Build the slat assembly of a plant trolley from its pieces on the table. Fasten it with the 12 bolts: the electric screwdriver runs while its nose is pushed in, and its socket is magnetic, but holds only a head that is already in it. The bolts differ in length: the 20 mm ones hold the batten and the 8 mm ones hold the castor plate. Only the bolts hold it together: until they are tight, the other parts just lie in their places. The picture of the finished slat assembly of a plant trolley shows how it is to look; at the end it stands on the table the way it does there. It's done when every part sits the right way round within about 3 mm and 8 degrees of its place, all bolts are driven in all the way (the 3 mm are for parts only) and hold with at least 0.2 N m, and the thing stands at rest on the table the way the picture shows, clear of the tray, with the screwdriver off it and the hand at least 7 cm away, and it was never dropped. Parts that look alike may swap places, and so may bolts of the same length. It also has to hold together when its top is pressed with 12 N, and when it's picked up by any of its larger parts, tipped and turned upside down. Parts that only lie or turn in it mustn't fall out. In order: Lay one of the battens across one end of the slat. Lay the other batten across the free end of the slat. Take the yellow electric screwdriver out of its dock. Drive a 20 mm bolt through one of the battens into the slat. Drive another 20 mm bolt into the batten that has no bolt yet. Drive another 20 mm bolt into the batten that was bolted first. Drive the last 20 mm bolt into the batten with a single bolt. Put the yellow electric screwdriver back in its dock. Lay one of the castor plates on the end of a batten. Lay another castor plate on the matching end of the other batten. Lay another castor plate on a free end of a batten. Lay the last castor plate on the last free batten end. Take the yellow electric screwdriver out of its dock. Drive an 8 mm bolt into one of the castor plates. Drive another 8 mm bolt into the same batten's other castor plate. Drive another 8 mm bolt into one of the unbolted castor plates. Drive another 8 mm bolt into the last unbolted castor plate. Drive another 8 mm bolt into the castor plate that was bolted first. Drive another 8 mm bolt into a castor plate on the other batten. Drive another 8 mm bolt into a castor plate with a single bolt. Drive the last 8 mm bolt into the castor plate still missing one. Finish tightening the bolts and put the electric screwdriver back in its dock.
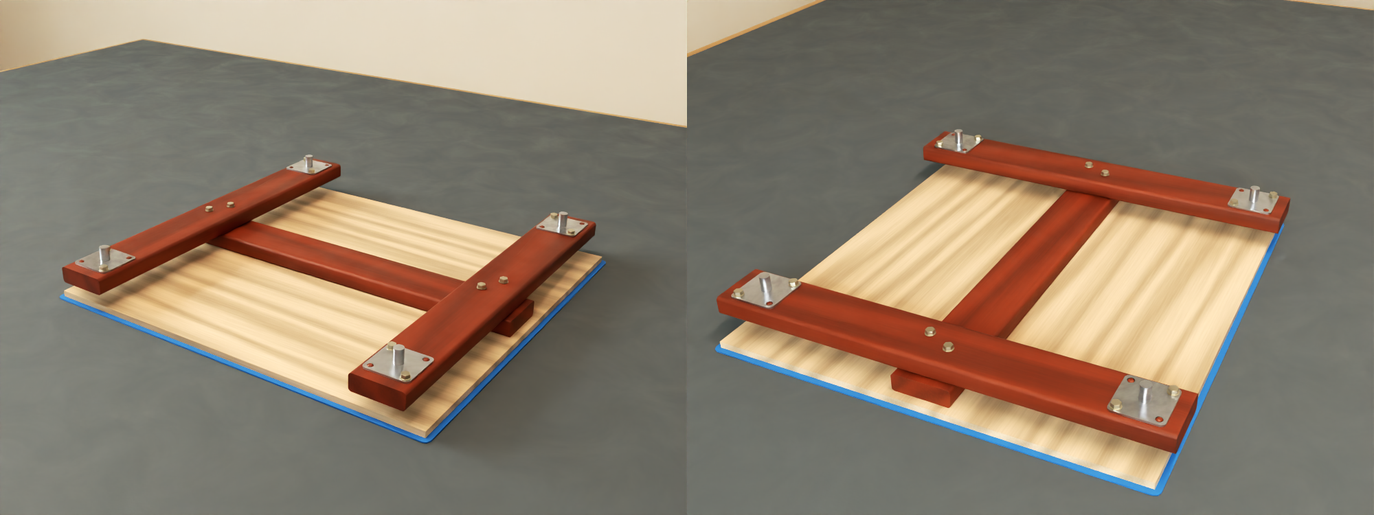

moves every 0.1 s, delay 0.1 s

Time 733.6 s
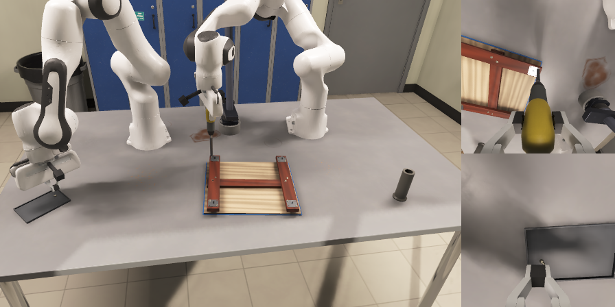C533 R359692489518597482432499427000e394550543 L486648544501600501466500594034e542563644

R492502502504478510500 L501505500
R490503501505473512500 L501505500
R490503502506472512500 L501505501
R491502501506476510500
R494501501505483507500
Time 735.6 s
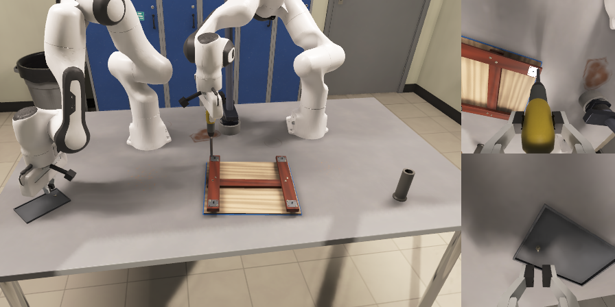C533 R353694490500600499483499401010e398552538 L486650544501600501466500594034e542564644

hold
hold
hold
hold
hold
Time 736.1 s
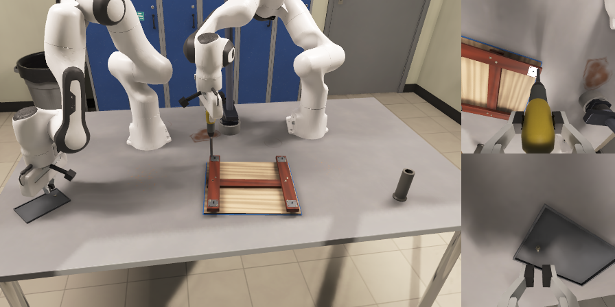C533 R353694490500600499483499401010e398552538 L486650544501600501466500594034e542564644

hold
hold
hold
hold
L500504501
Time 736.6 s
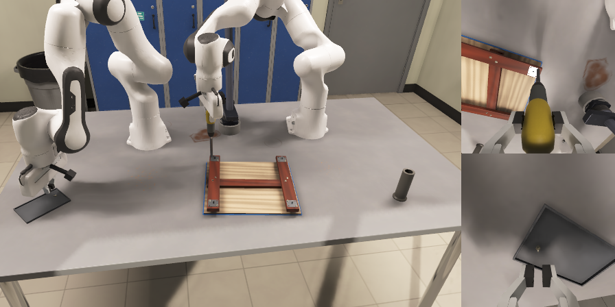C533 R353694490500600499483499401010e398552538 L486650544501600501466500594034e542564644

hold
hold
hold
hold
hold
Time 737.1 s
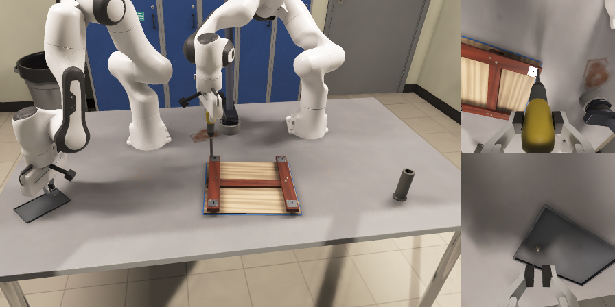C533 R353694490500600499483499401010e398552538 L486650544501600501466500594034e542564644

hold
hold
hold
hold
hold
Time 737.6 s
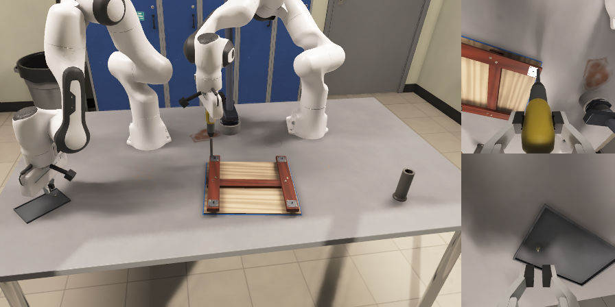C533 R353694490500600499483499401010e398552538 L486650544501600501466500594034e542564644

hold
hold
hold
hold
hold
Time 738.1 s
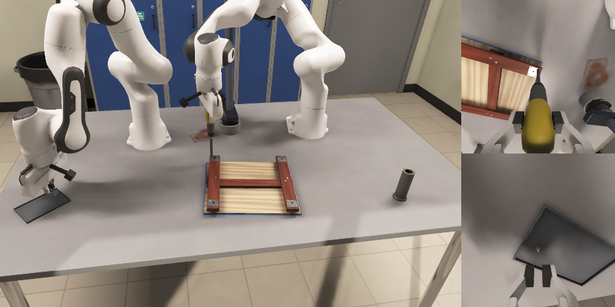C533 R353694490500600499483499401010e398552538 L486650544501600501466500594034e542564644

hold
hold
hold
hold
hold
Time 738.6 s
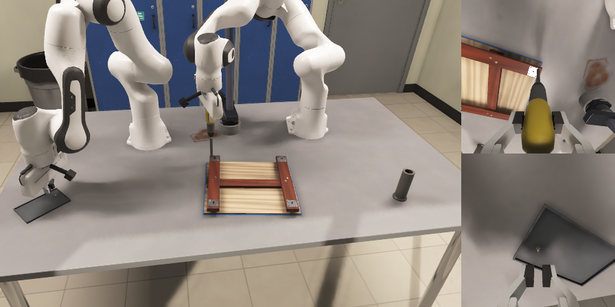C533 R353694490500600499483499401010e398552538 L486650544501600501466500594034e542564644

hold
hold
hold
hold
hold
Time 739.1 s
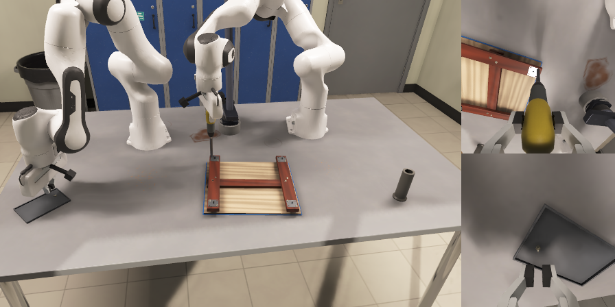C533 R353694490500600499483499401010e398552538 L486650544501600501466500594034e542564644

hold
hold
hold
hold
hold
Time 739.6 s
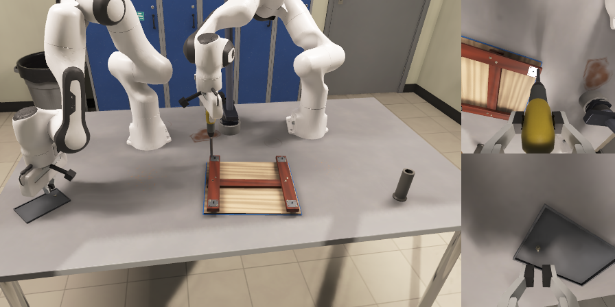C533 R353694490500600499483499401010e398552538 L486650544501600501466500594034e542564644

hold
hold
hold
hold
hold
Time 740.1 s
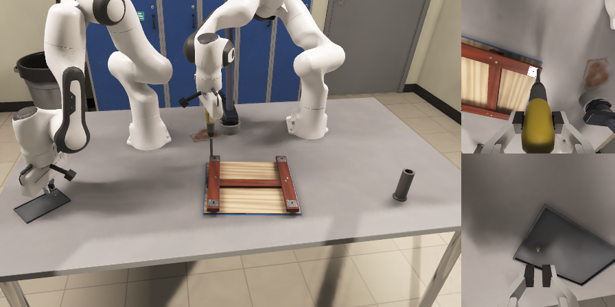C533 R353694490500600499483499401010e398552538 L486650544501600501466500594034e542564644

hold
hold
hold
hold
hold
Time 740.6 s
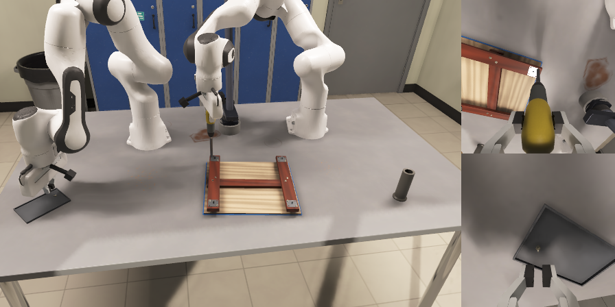C533 R353694490500600499483499401010e398552538 L486650544501600501466500594034e542564644

hold
hold
hold
hold
hold
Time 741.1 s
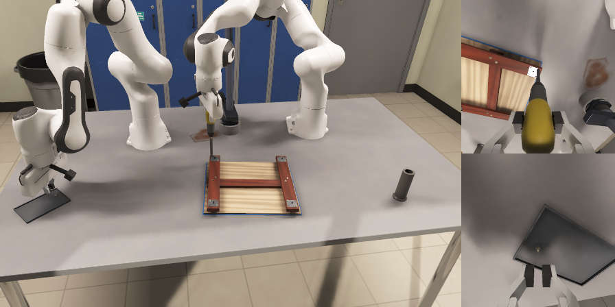C533 R353694490500600499483499401010e398552538 L486650544501600501466500594034e542564644

hold
R500501500500498500500 L501502500
R500504499500495500500 L500498500
R500507499500494500500 L500497500
R500509500500494500500 L500499500
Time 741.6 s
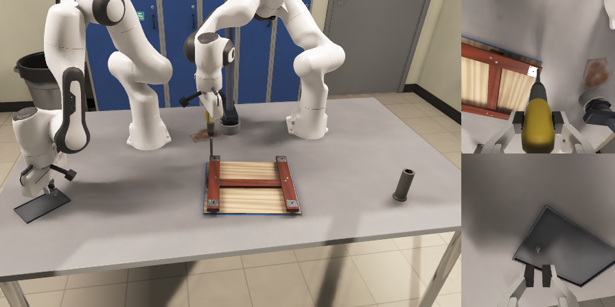C533 R353694489500600499486499401010e398552538 L486649544501600501466500594034e542563644

R500509500500495500500
R500508500
R500506500
R500504500
R500503499
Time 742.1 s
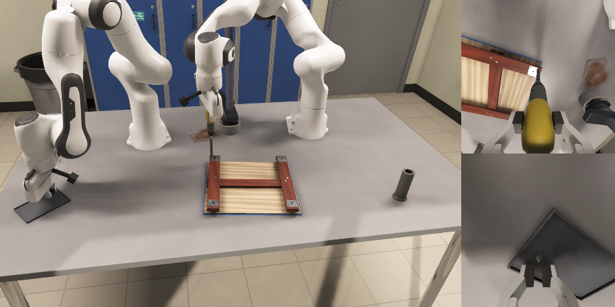C533 R353699489500600499493499400010e396555535 L486649544501600501466500594034e542563644

R500503500
hold
hold
R500501500
hold
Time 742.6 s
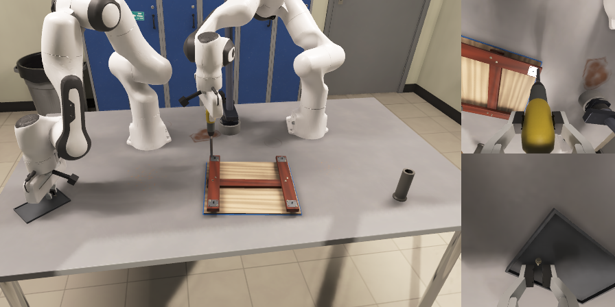C533 R353700489500600499493499400010e395555535 L486649544501600501466500594034e542563644

R500501500500500500490
hold
hold
hold
hold
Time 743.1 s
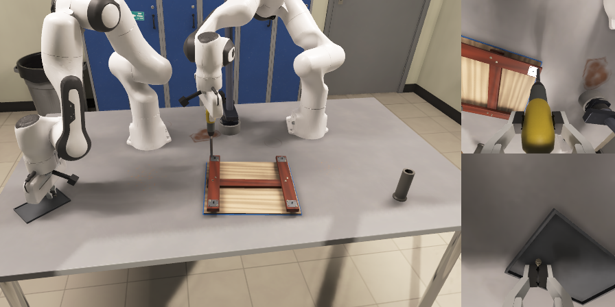C533 R353700489500600499493499400002e395556534 L486649544501600501466500594034e542563644

hold
hold
hold
hold
hold
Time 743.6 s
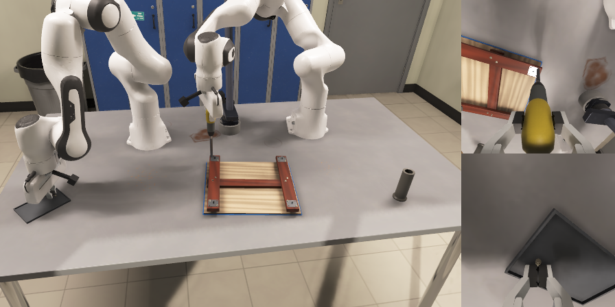C533 R353700489500600499493499400002e395556534 L486649544501600501466500594034e542563644

hold
hold
hold
hold
hold
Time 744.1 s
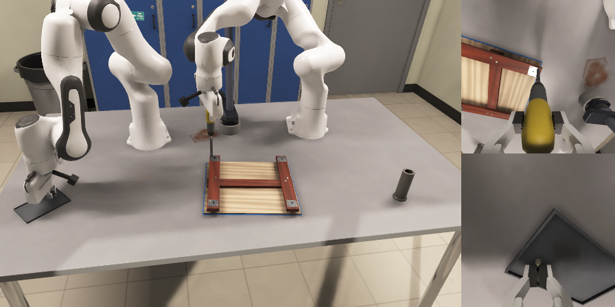C533 R353700489500600499493499400002e395556534 L486649544501600501466500594034e542563644

hold
hold
hold
hold
hold
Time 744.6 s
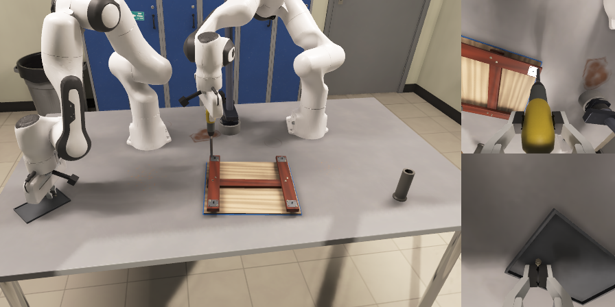C533 R353700489500600499493499400002e395556534 L486649544501600501466500594034e542563644

hold
hold
hold
hold
hold
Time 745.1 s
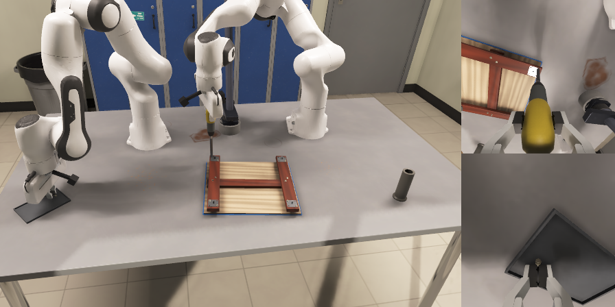C533 R353700489500600499493499400002e395556534 L486649544501600501466500594034e542563644

hold
hold
hold
hold
hold
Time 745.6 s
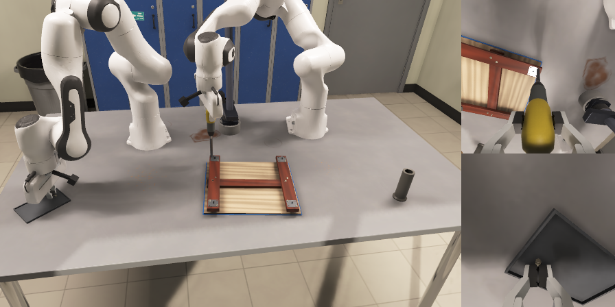C533 R353700489500600499493499400002e395556534 L486649544501600501466500594034e542563644

hold
hold
hold
hold
hold
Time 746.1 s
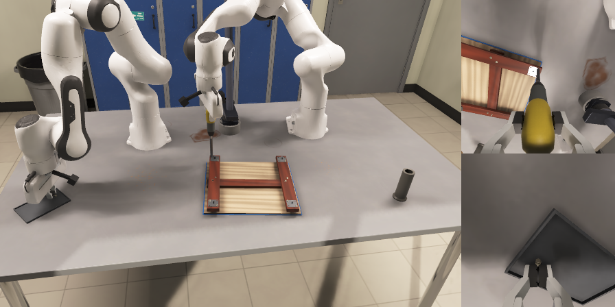C533 R353700489500600499493499400002e395556534 L486649544501600501466500594034e542563644

hold
hold
hold
hold
hold
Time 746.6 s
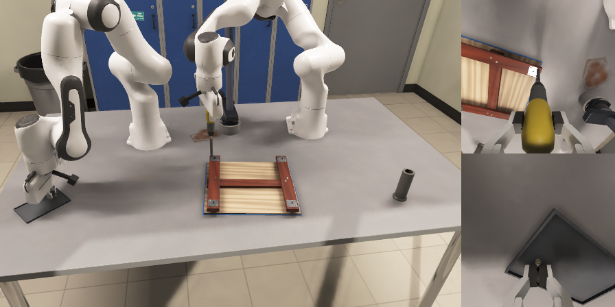C533 R353700489500600499493499400002e395556534 L486649544501600501466500594034e542563644

hold
hold
hold
hold
hold
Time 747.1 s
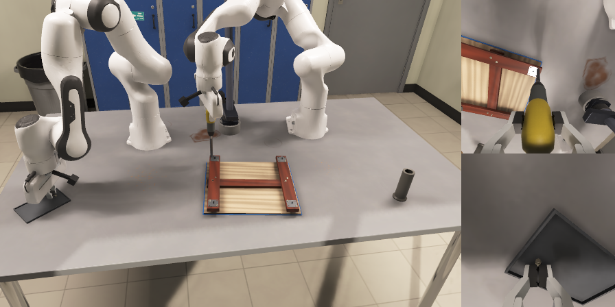C533 R353700489500600499493499400002e395556534 L486649544501600501466500594034e542563644

hold
hold
hold
hold
hold
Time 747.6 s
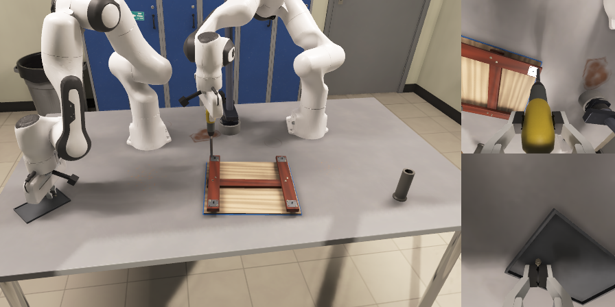C533 R353700489500600499493499400002e395556534 L486649544501600501466500594034e542563644

hold
hold
hold
hold
hold
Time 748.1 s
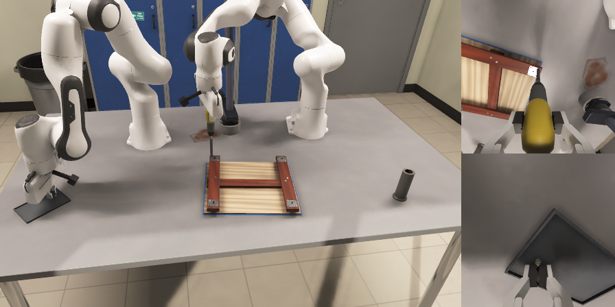C533 R353700489500600499493499400002e395556534 L486649544501600501466500594034e542563644

hold
hold
hold
hold
hold
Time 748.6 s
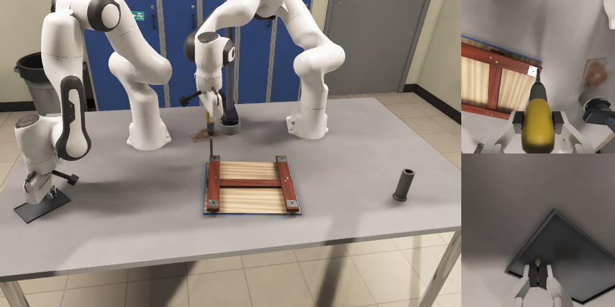C533 R353700489500600499493499400002e395556534 L486649544501600501466500594034e542563644

hold
hold
hold
hold
hold
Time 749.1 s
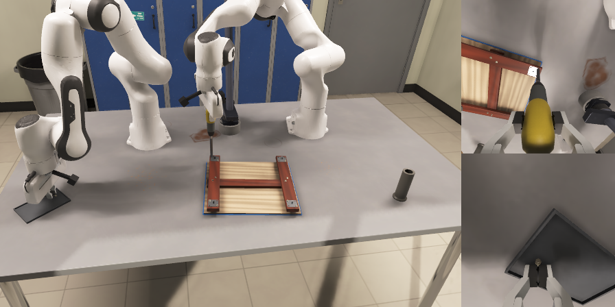C533 R353700489500600499493499400002e395556534 L486649544501600501466500594034e542563644

hold
hold
hold
hold
hold
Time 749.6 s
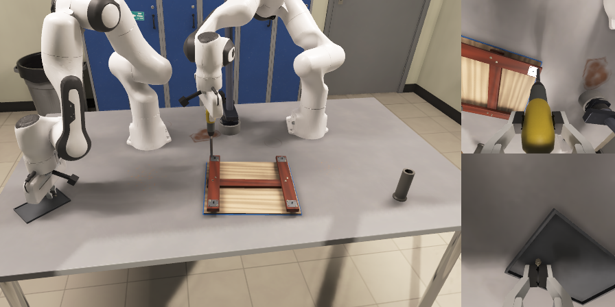C533 R353700489500600499493499400002e395556534 L486649544501600501466500594034e542563644

hold
hold
hold
hold
R500497500 L500499500
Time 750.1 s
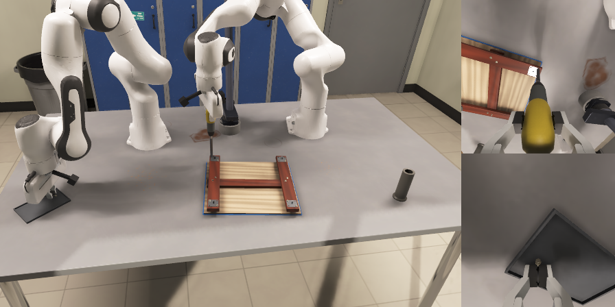C533 R353700489500600499493499400002e395556534 L486649544501600501466500594034e542563644

R500494500
R503488500500500499500 L500497500
R507483499501499498500 L500495500
R517479496503497494500 L500494500
R529480494505495490500 L500494500
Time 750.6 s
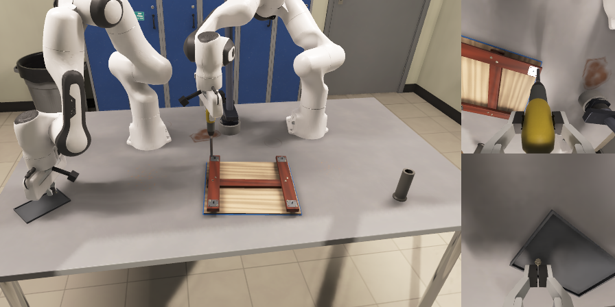C533 R355694489502600500494500400002e398551539 L486648544501600501466500594034e543563644

R539482492507494486500 L500493499
R546484490508493484500 L500491498
R549485489508492482500 L502487491e498500497
R550485489507492481500 L504482482
R549485490507493480500 L507478470
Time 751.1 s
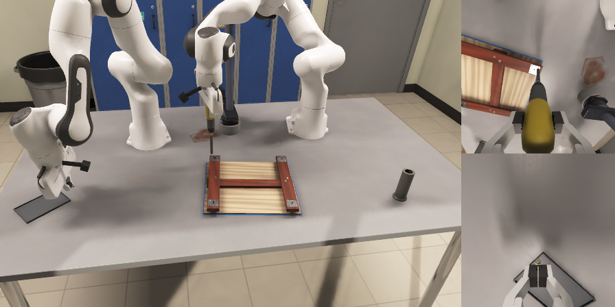C533 R377686484527595514508513401002e403548543 L486643541501600500466500594034e542562642

R549485490507494480500 L508475463
R549485490506494480500 L509475458
R551485489506494480500 L509476457e492497471
R551485489505494479500 L509477457
R550484490505494479500 L508477457
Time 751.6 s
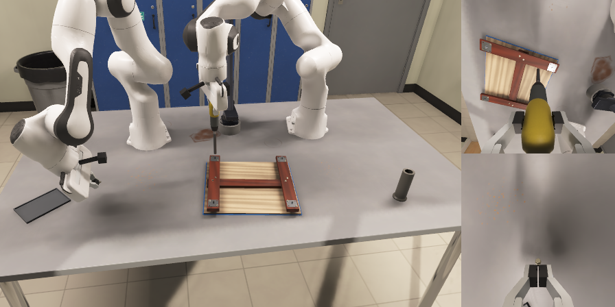C533 R401678480552581528524518405002e404549541 L491632523501600501466499594034e540560631

R549484490505495479500 L509477456
R549484489505495479500 L510476456e495501466
R549485489504496479500 L509477459
R549485489504497478500 L508480463
R549485490504497478500e494516483 L506484470
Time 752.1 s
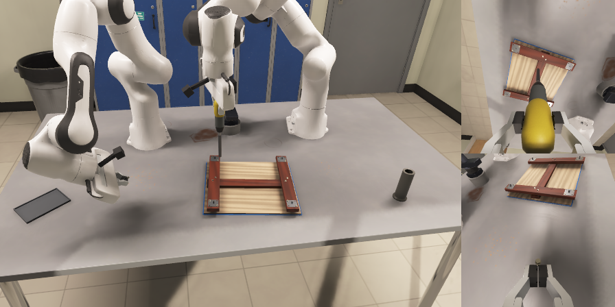C533 R430669474575552541541513410002e404555532 L496619499502600501466499594034e538560609

R548485489503497478500 L504489479
R546484489503498479500 L501494490
R543486490503499481500 L500497496
R534489492502500485500
R523493494501500489500
